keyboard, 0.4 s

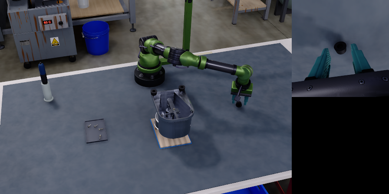R 442 1164 1431, 8 96 26, -97 1 25, 46. Camera 1209, -1 62 78, 100 2 0

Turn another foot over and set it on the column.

> f20 q1 z7
